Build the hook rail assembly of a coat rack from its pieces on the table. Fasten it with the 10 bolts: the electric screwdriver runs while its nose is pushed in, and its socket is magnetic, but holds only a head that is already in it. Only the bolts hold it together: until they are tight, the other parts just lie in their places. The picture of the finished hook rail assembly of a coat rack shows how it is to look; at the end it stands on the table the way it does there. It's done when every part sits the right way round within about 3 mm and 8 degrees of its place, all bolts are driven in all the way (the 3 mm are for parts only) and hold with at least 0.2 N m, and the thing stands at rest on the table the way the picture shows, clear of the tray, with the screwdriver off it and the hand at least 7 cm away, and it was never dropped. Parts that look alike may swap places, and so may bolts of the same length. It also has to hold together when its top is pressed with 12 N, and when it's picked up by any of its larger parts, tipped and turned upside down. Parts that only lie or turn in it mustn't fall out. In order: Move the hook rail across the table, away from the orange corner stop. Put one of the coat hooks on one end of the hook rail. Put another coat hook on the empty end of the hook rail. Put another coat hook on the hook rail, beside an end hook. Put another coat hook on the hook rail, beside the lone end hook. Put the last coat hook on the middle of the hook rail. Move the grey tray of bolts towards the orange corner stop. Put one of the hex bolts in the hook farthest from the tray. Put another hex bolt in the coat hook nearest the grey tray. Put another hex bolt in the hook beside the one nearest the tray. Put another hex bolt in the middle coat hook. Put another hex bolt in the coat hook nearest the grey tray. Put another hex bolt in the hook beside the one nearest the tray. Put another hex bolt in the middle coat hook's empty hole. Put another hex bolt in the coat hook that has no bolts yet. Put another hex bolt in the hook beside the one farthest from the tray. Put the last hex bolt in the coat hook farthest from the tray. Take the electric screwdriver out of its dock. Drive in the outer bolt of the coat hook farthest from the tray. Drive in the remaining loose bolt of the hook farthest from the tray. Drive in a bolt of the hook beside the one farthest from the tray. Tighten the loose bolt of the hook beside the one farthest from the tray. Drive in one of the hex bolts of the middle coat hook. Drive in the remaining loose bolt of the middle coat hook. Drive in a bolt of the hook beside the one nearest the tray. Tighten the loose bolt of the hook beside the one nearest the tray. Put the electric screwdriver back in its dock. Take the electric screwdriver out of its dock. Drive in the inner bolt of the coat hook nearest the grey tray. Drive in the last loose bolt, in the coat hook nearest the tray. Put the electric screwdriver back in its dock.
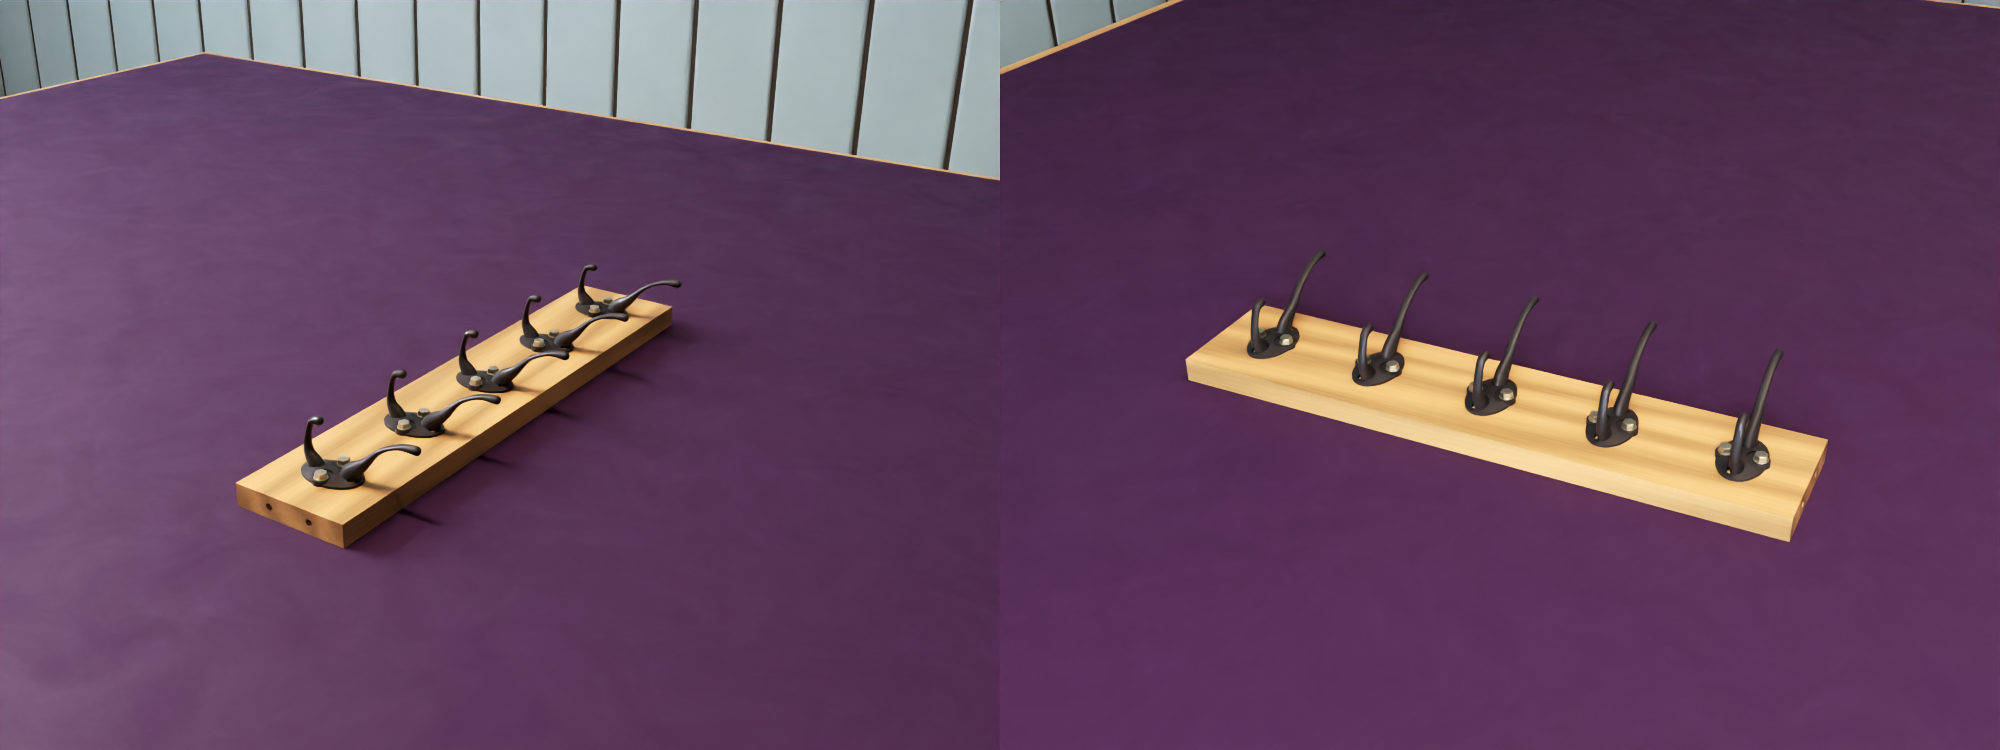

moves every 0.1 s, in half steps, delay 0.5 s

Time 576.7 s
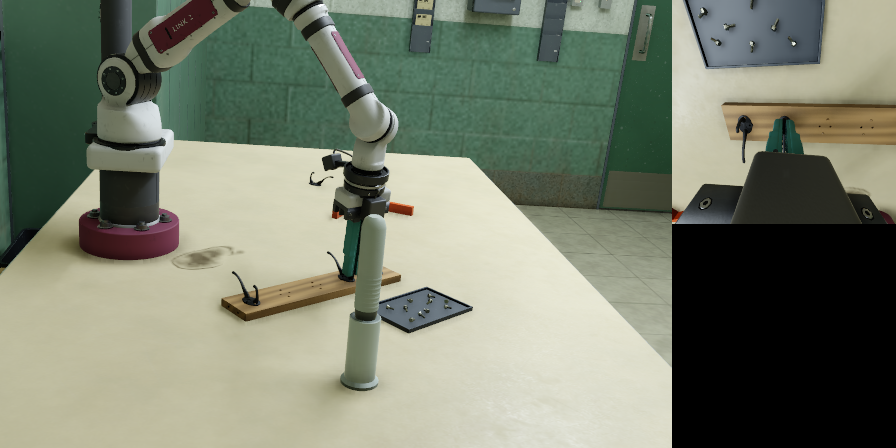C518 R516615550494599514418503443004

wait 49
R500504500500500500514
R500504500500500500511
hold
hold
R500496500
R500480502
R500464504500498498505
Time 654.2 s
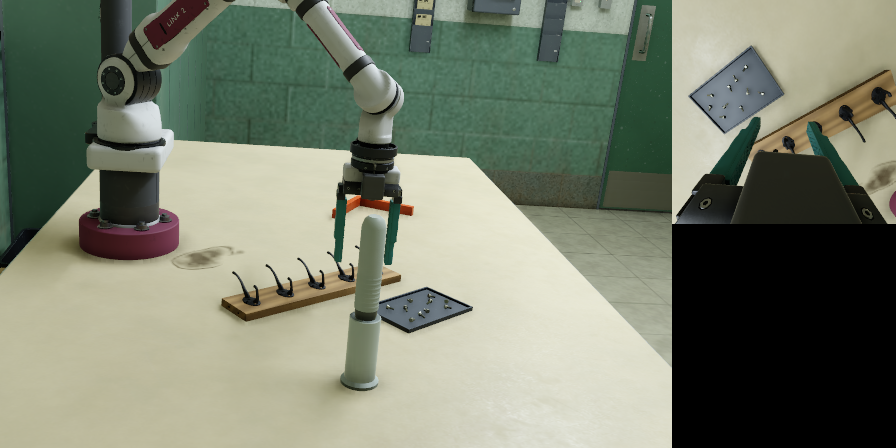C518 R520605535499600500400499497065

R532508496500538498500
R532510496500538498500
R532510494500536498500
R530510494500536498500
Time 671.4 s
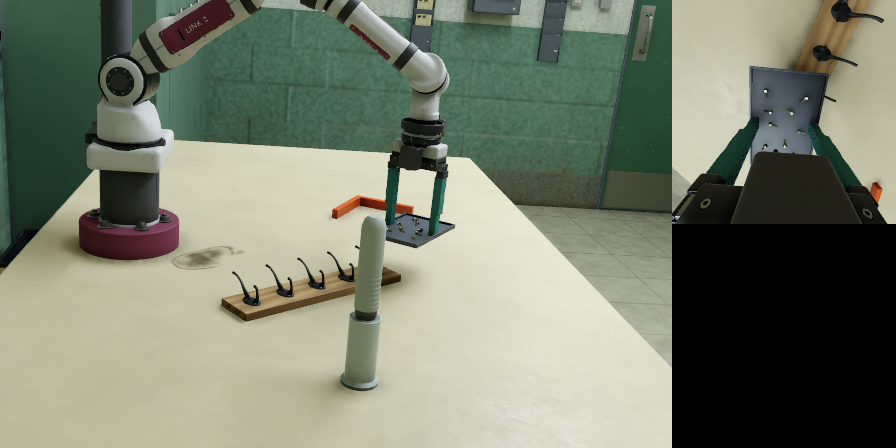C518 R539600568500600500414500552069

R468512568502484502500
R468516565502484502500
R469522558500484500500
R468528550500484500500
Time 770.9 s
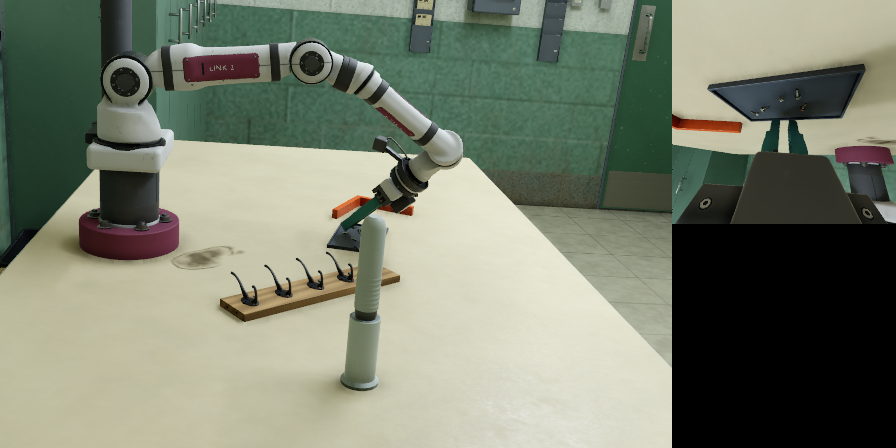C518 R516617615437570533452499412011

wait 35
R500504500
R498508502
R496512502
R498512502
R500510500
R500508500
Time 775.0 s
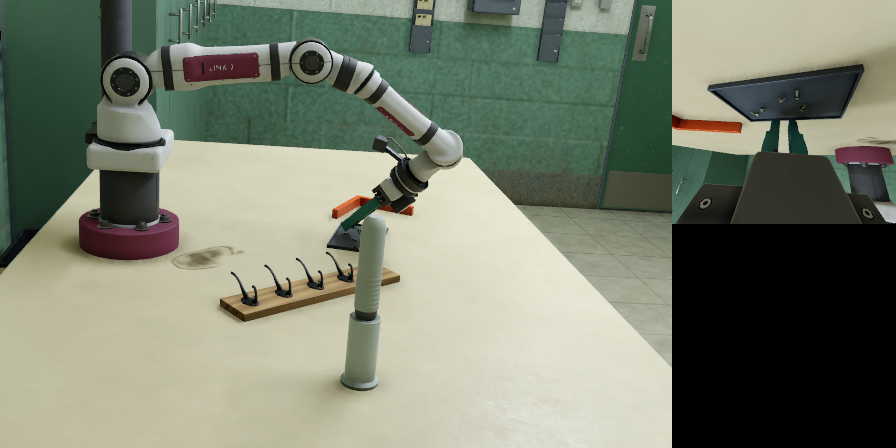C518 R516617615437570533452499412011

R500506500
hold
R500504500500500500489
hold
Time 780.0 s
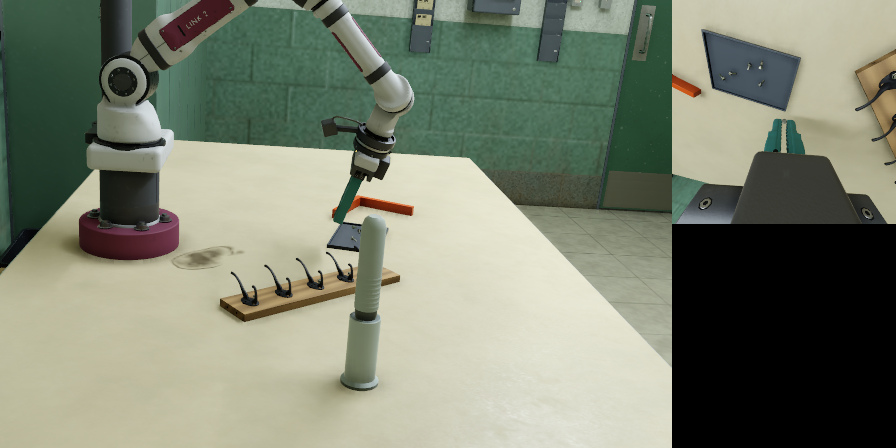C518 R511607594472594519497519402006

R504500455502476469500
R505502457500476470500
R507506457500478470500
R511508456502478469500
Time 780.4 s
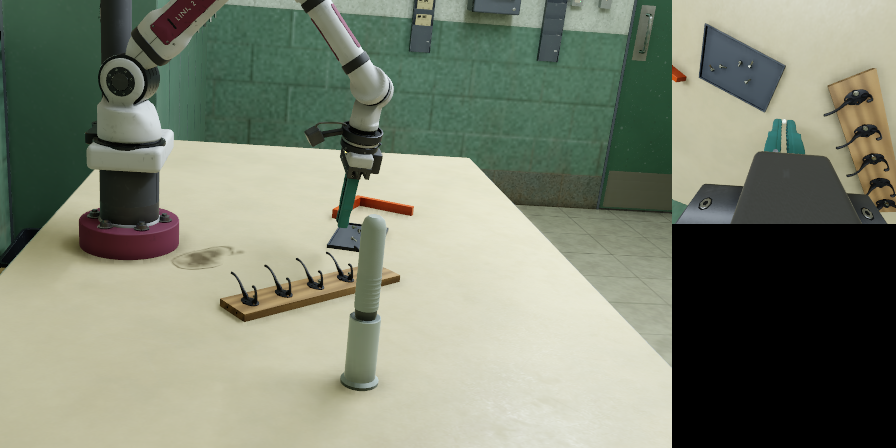C518 R512606585490598517519519404006

R515508458502476469500
R519510457502476469500
R525514457500478472500
R533518458500480472500
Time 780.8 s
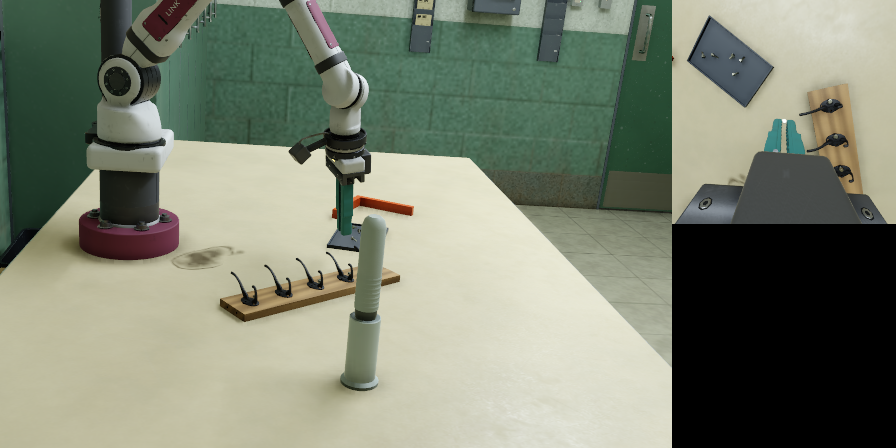C518 R512605577507598519537516408006

R532524468501484478500
R526528483500490488500
R518526496499496494500
R510520501
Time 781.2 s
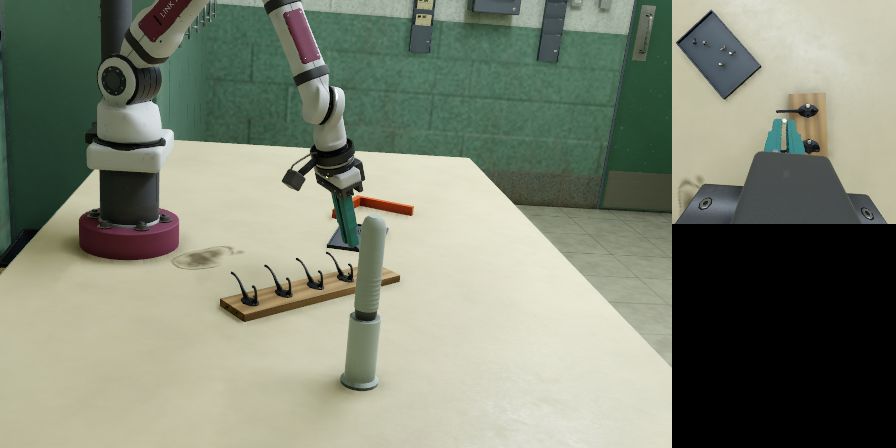C518 R515608567526593525556507417006

R502512502
hold
hold
R500500500
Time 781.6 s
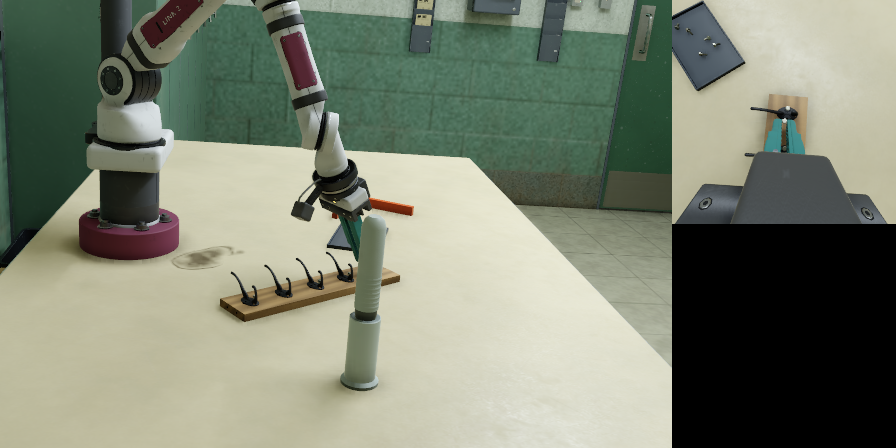C518 R521613561535589529564500423006

hold
hold
hold
hold
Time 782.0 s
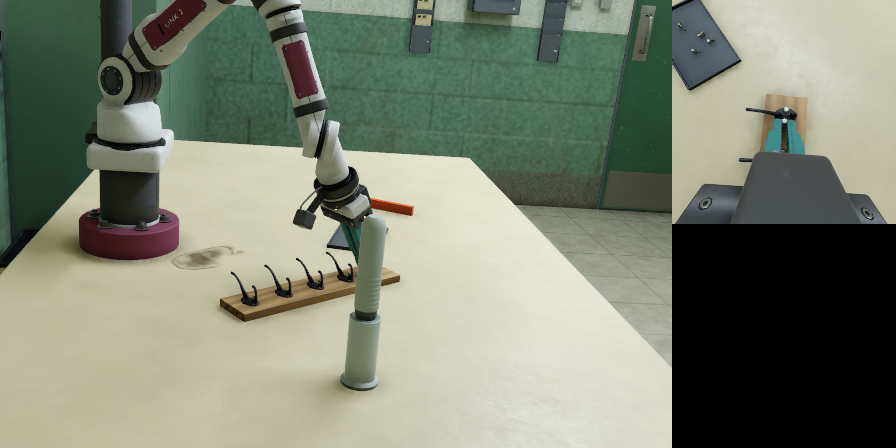C518 R521615561536589529564499423006

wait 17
R500502500
R502504498
hold
R500502500
R500502502
R502504502
hold
R502502500
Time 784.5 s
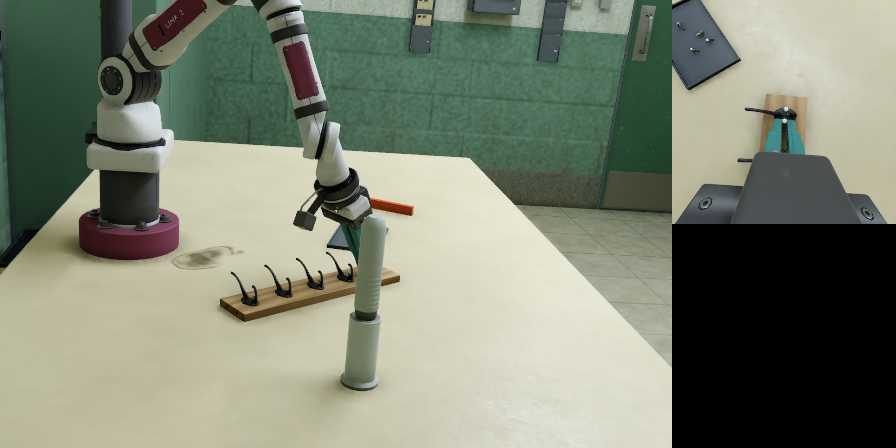C518 R521616561536589529564499423006

hold
R502502502
R502504502
hold
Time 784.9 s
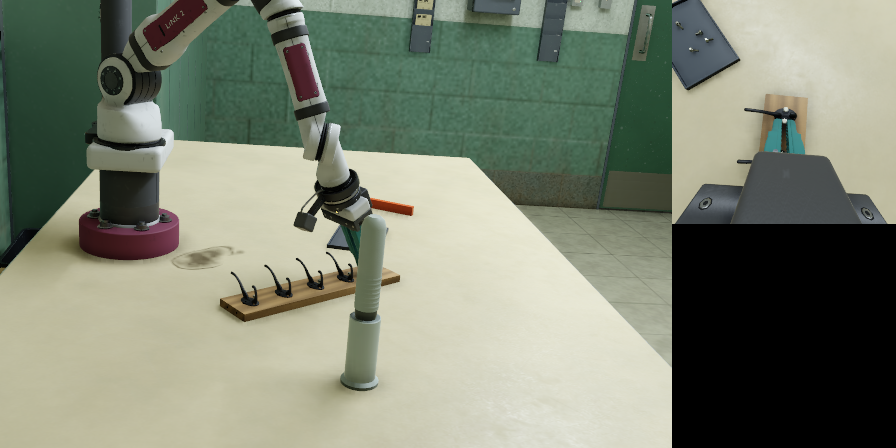C518 R522616561536589529564499423006

R500504500
hold
R500502500
hold
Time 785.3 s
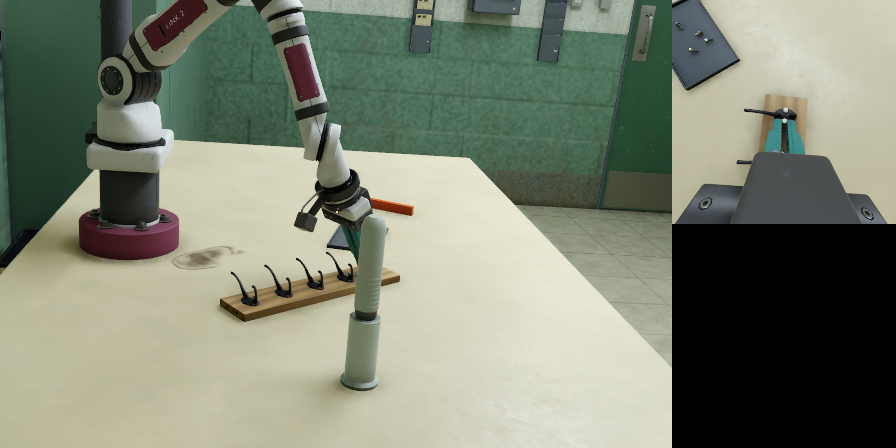C518 R522616562536589529564499423006

hold
hold
hold
hold
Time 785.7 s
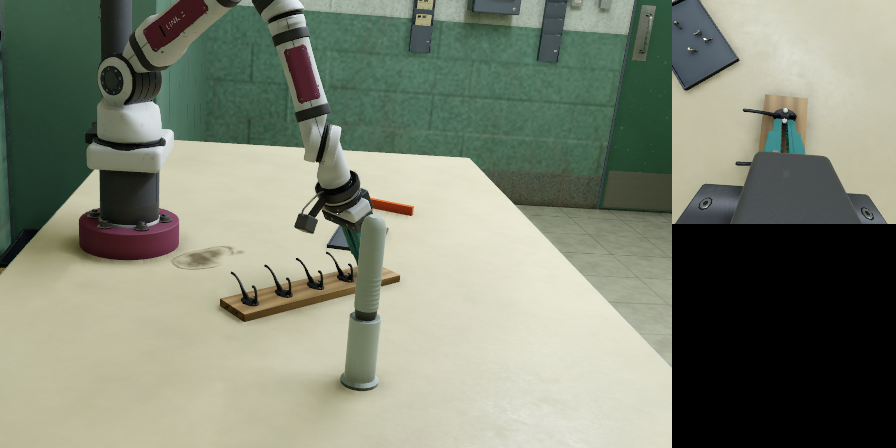C518 R522617562536589529564499423006

hold
hold
hold
hold
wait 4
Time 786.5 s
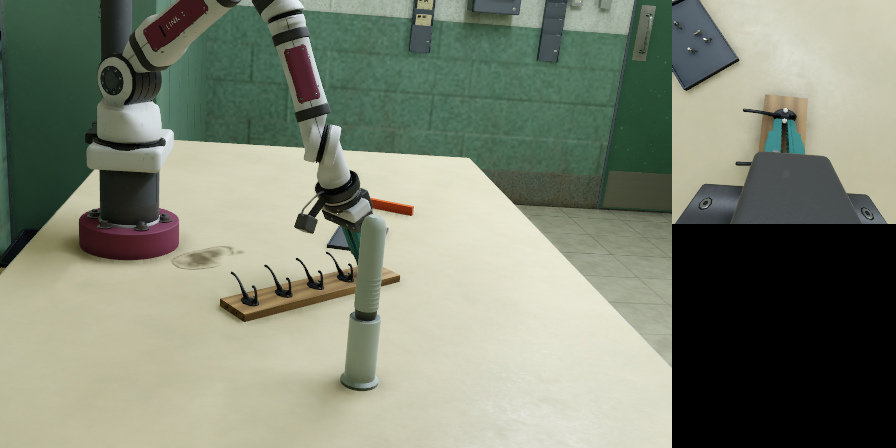C518 R522617562536589529564499423006

hold
hold
hold
hold
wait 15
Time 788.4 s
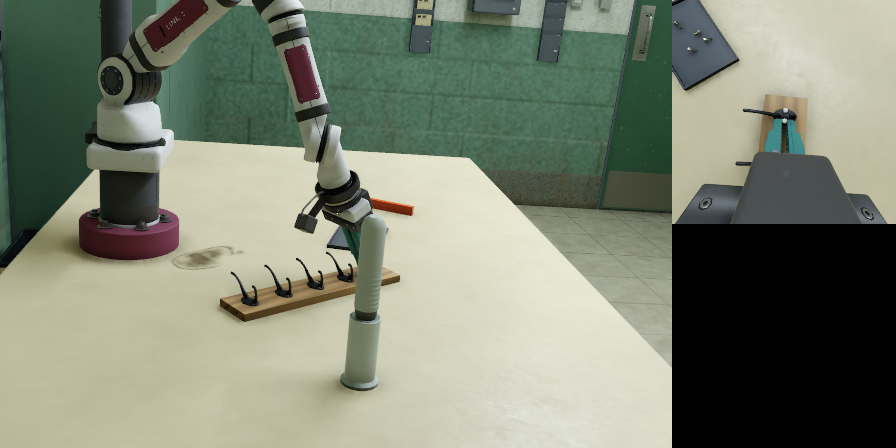C518 R522617562536589529564499423006

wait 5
R500502500500500500514
R500502500500500500505
hold
hold
R498496498
R493480495
R491462495498500502500
R493448505494496503500
R498444518487492508500
R504446534479486511500
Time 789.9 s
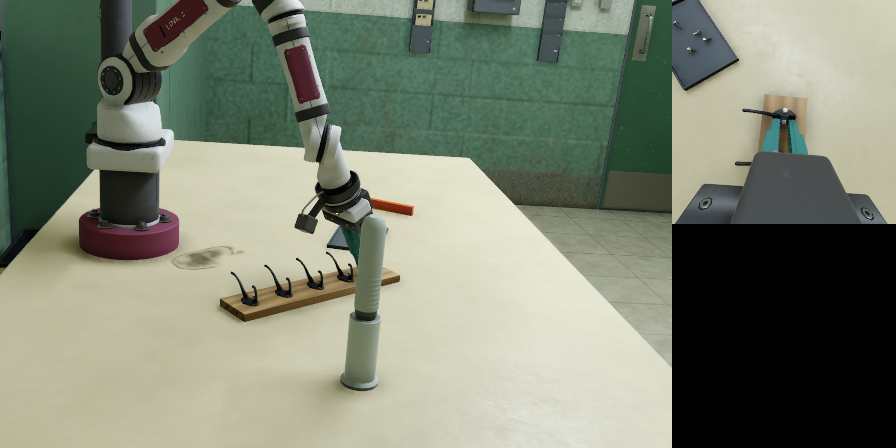C518 R522617562536589529564499423011

R507452543473482513500
R508464549472480516500
R506474552470482516500
R506482552469482514500
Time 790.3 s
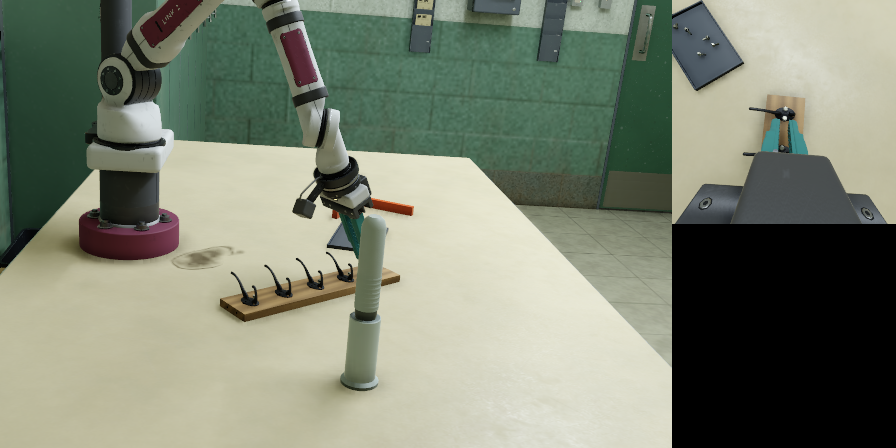C518 R520610561535590527565498424011

R504490552471482514500
R504494552472480516500
R505498554470480516500
R503502556469482514500
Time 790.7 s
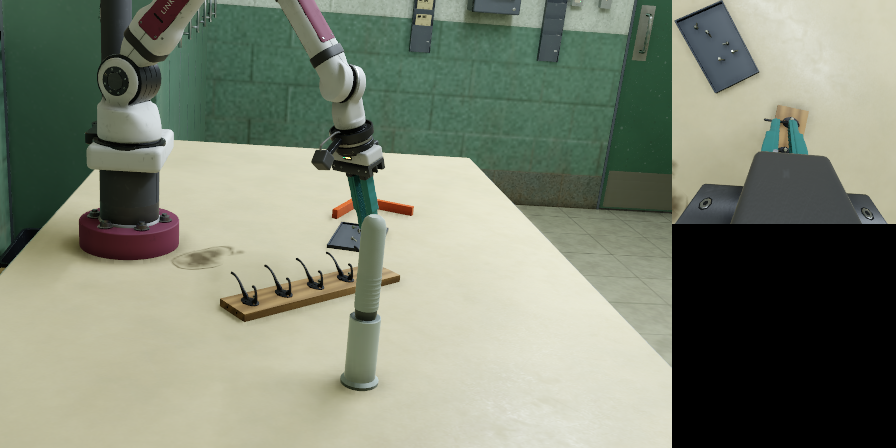C518 R521600570524596514574491433011

R501504558469482514500
R502504560471480514500
R500506561471480514500
R497508559471482514500
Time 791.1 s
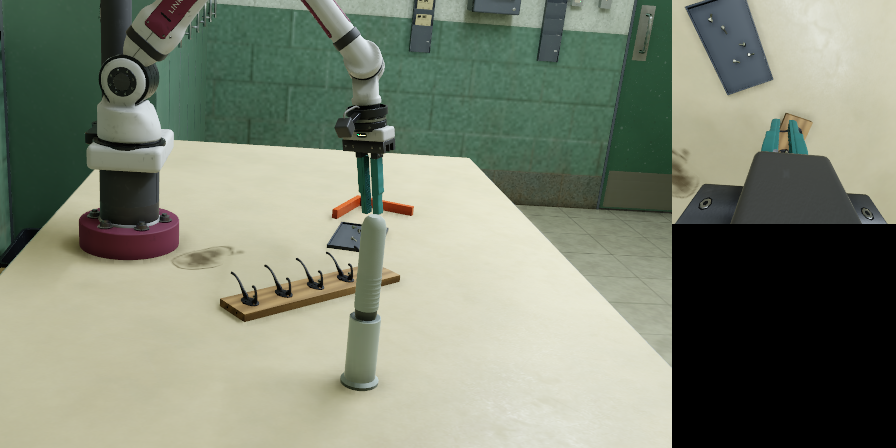C518 R523597581513599494583486446011

R495510555472482516500
R495514553472482516500
R495520553471480514500
R494526551469480514500
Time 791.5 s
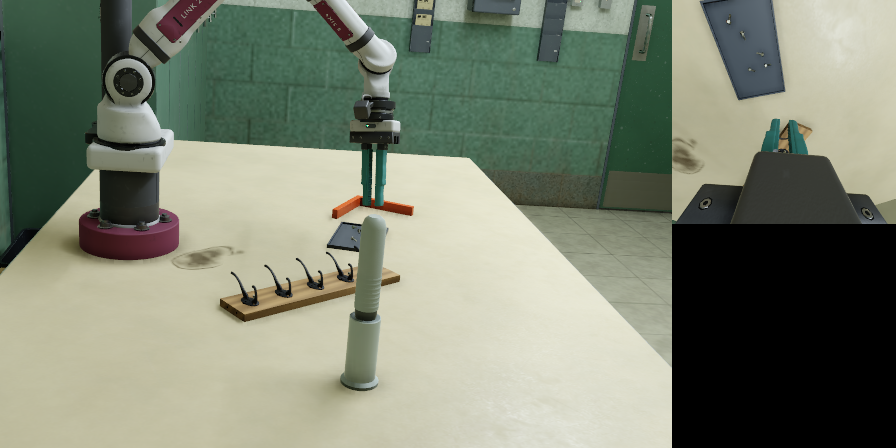C518 R523598593505596473591485462011

R492534549471482514500
R490542548473482513500
R489544542477484511500
R492544533483488508500
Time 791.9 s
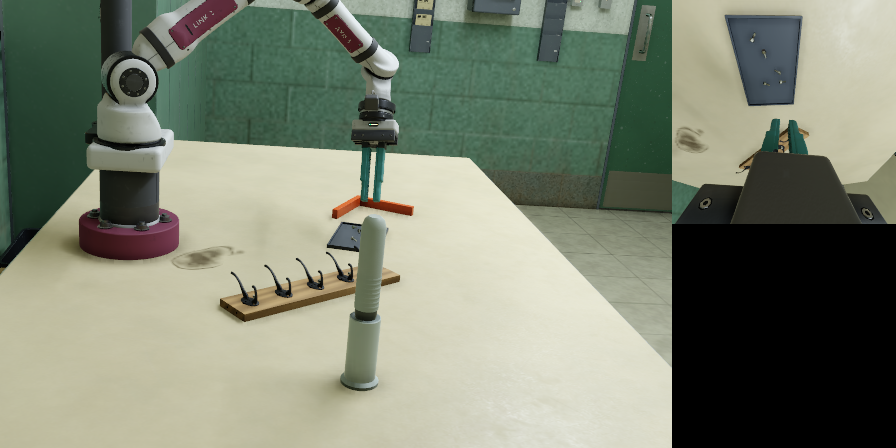C518 R522600604500590455596488475011

R497540523491494505500
R499534510
R500522502500498500500
R500510500
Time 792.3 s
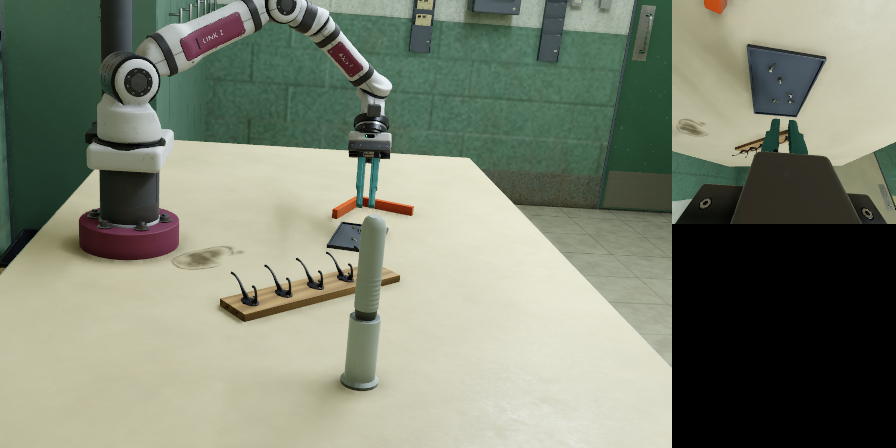C518 R521606615498577437599494490011

hold
hold
hold
hold
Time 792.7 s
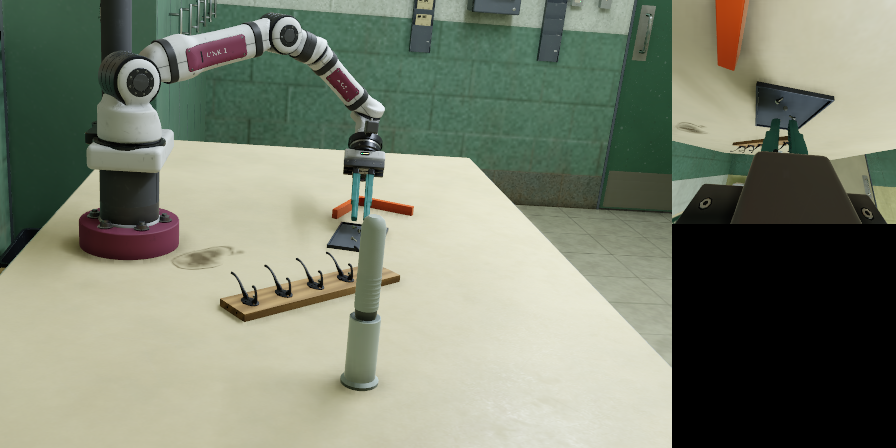C518 R519616621499569428600499498011

hold
hold
hold
hold
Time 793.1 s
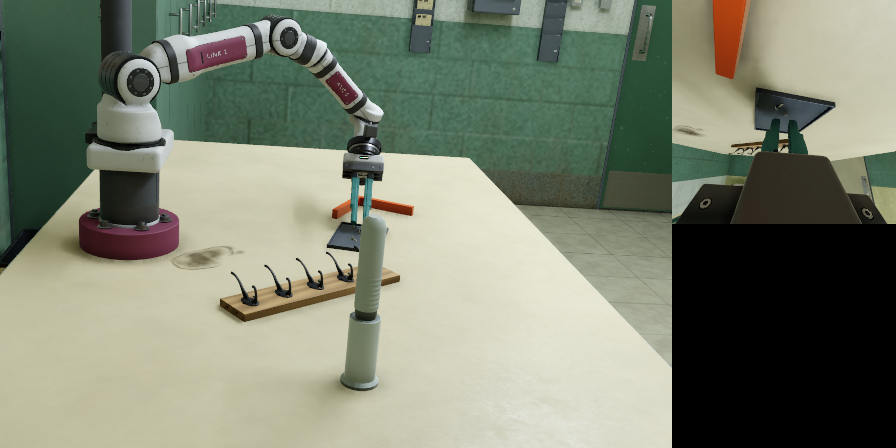C518 R519617621500570428600499498011

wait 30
R500502500
R500508498
R500512498
R500514498
R500512500
R500508500
R500504502
hold
hold
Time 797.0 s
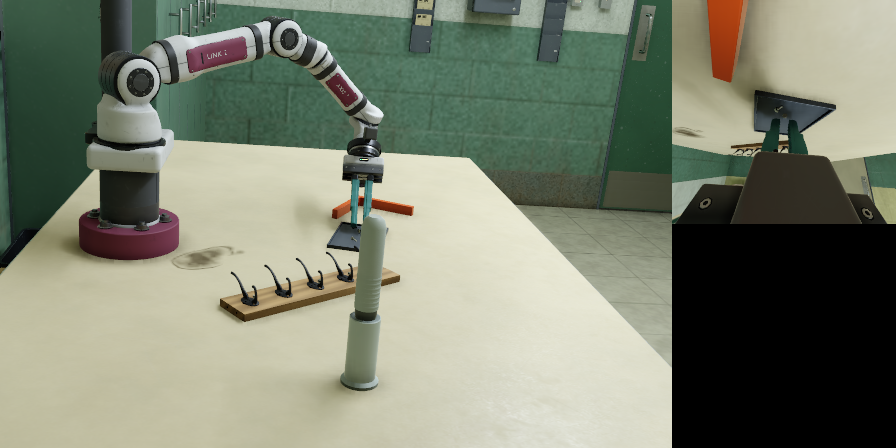C518 R519619621500570428600499498011

R500502500500500500489
hold
hold
hold
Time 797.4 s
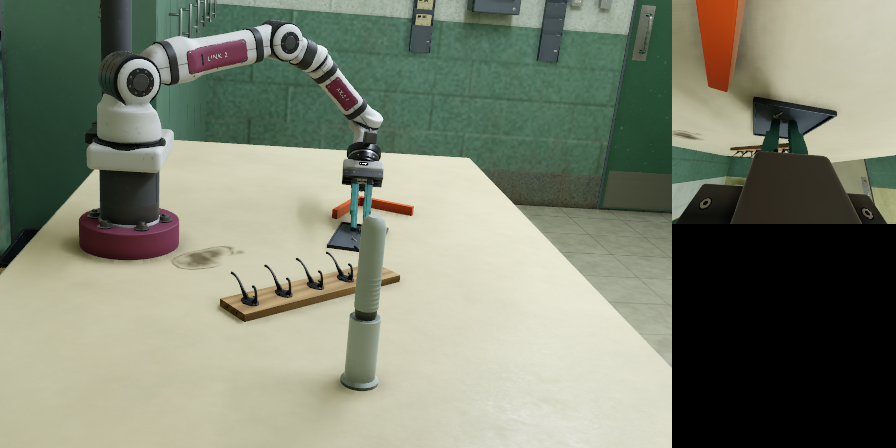C518 R519620621500570428600499498011

hold
hold
hold
hold
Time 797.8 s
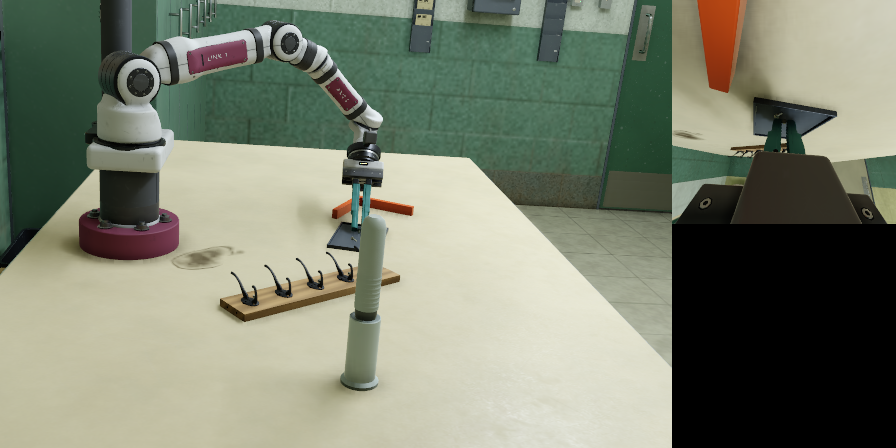C518 R519620621500570428600499498006

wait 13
R502498498
R502484498
R503466494504502498500
R503450479509506495500
R503442463515512492500
R504444449523516491500
R505450441527520489500
R502460437529520486500
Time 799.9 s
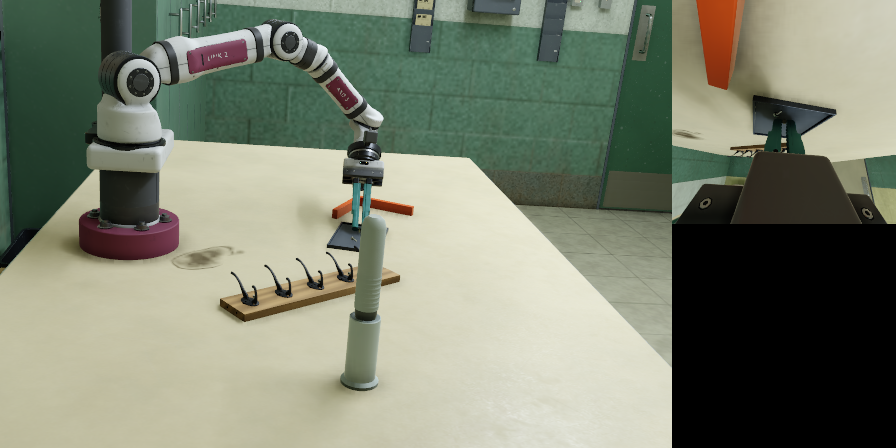C518 R519619621500570428600499499006

R502468433529520486500
R499476432529520486500
R497480432529520486500
R494486432529520486500
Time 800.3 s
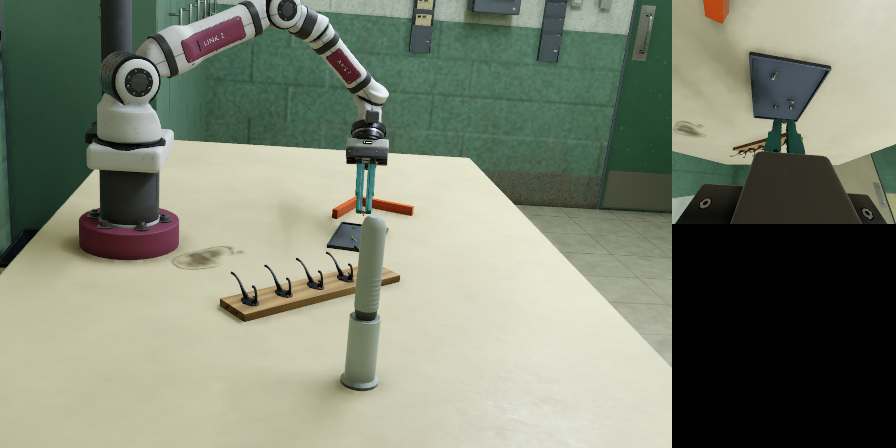C518 R520608614499578437599494491006

R492490433529520486500
R491494431529520486500
R491494431529520486500
R487494431529518486500
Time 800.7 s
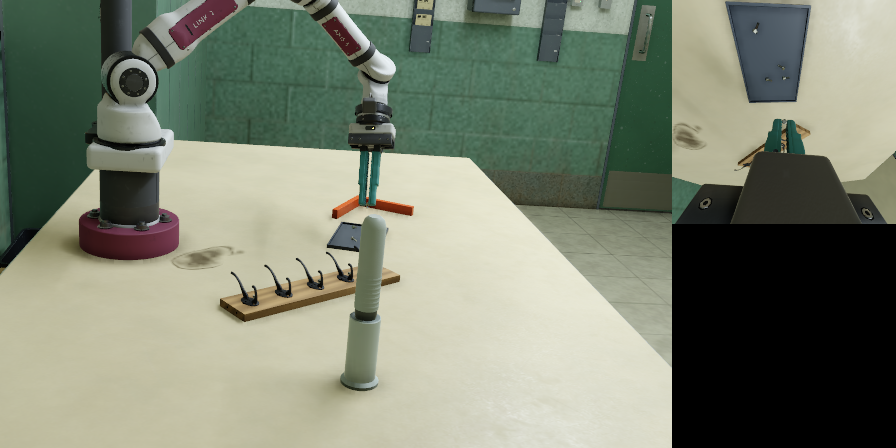C518 R521601600500590455596488475006

R486496433528518484500
R484500436529520486500
R482506436529520486500
R478512438529520486500
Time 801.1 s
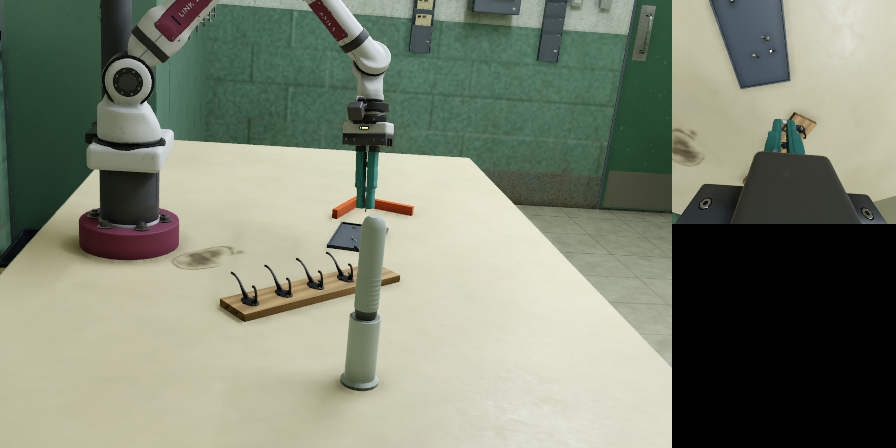C518 R519598586505597476590485459006

R476516440529520486500
R477524444529518486500
R479534448529518486500
R482544456525516487500
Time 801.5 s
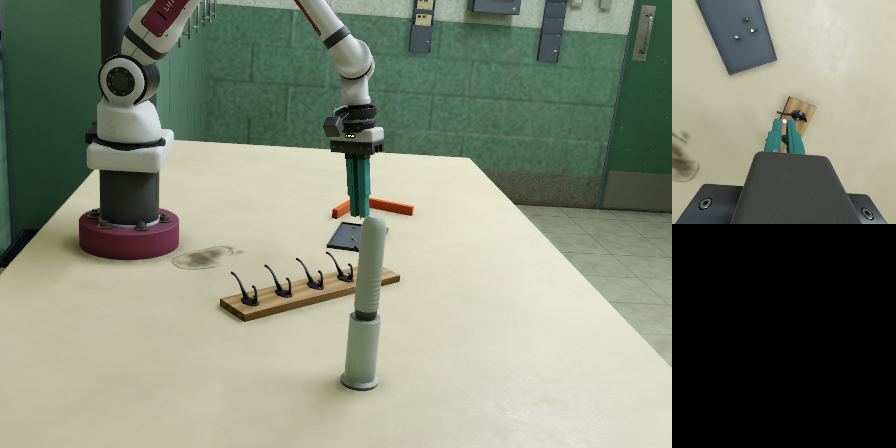C518 R517597573513599494583486446006

R487550463517514490500
R493548479509508495500
R499540492504504498500
R502528500
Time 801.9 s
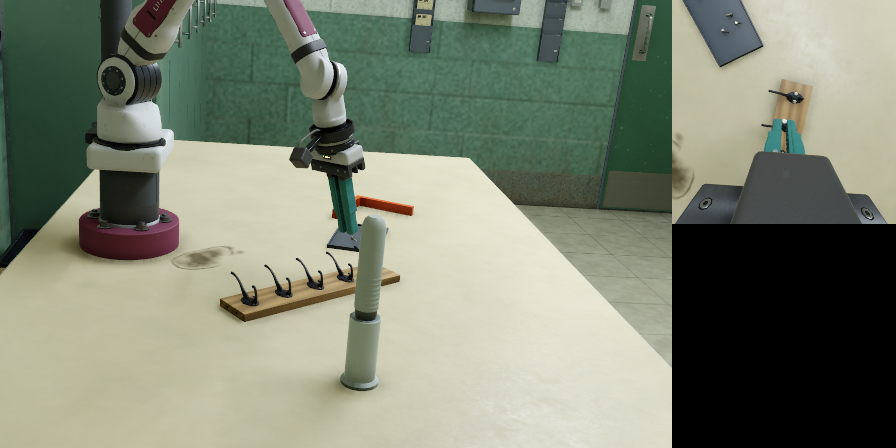C518 R512600559524596516572493431006

R502518502
R500510502
hold
hold
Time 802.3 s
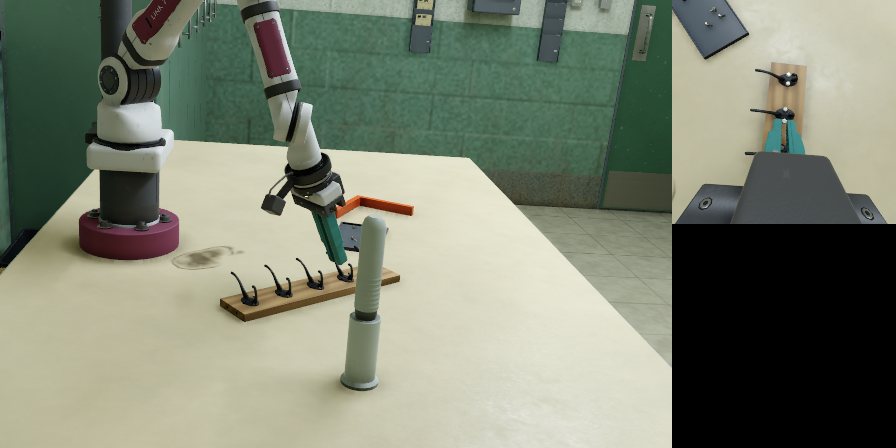C518 R509610551533591527564499423006

hold
hold
hold
hold
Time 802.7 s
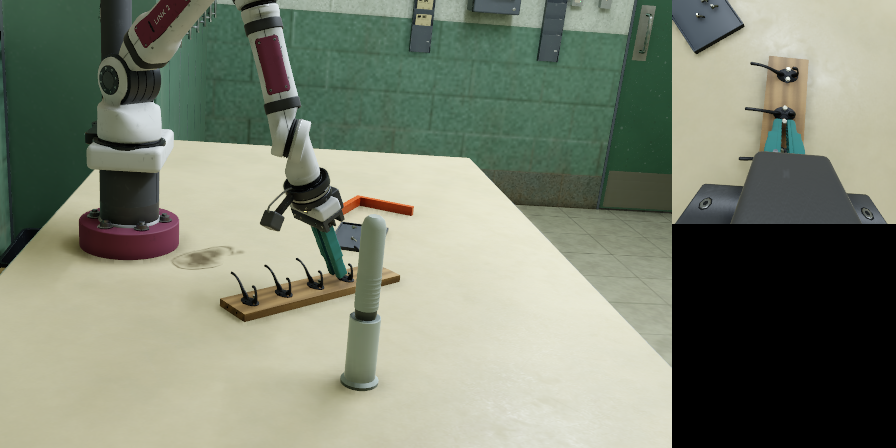C518 R509614551534590527564499423006

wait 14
R502500500
R504502501
R504504501
R502504502
R502504502
R500504502
R500504502
R502504502
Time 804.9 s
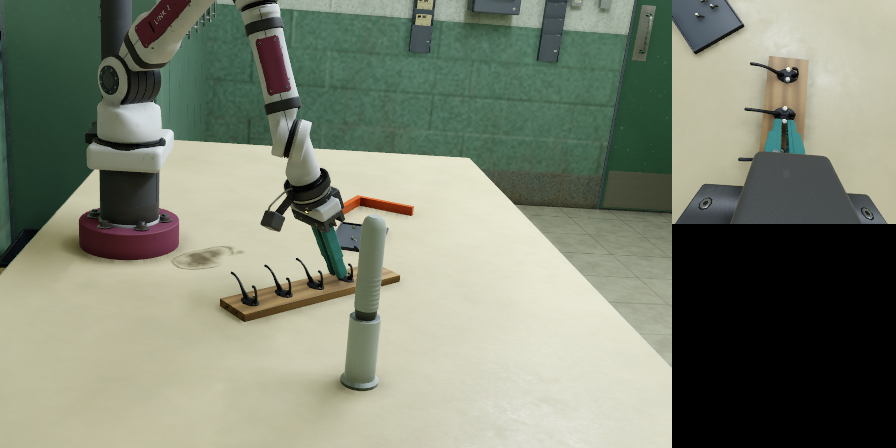C518 R510615551534590527564499423006

hold
R502502502
R502500502
R502500502
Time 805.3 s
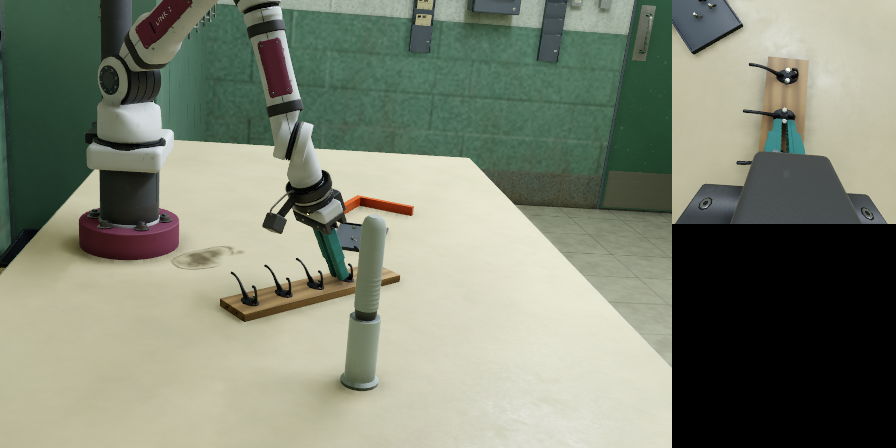C518 R510616551534590527564499423006

hold
R500502500
R500502498
hold
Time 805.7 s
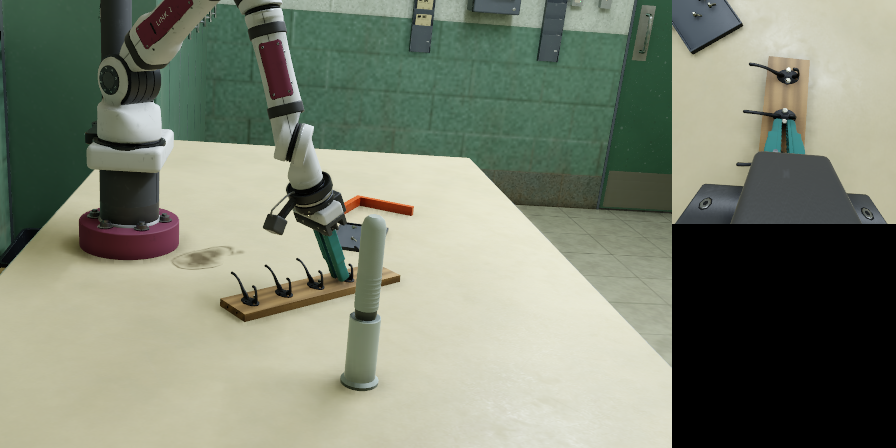C518 R510616552533590527564499423006

hold
hold
hold
hold
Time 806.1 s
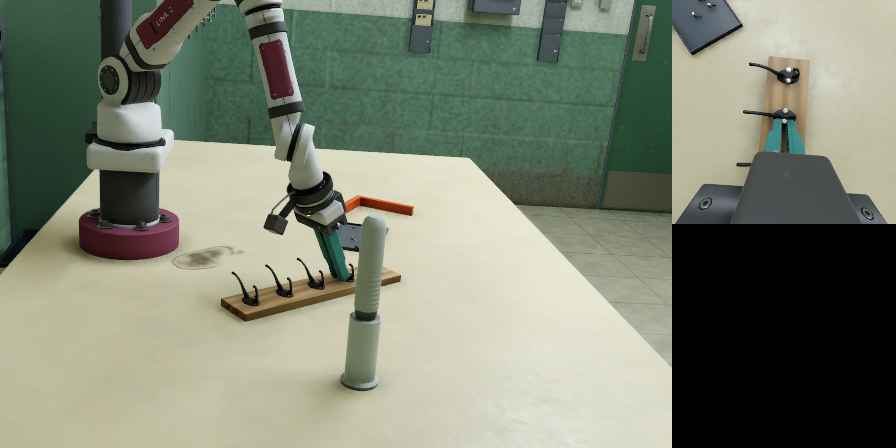C518 R511616552533590527564499423006

hold
hold
hold
hold
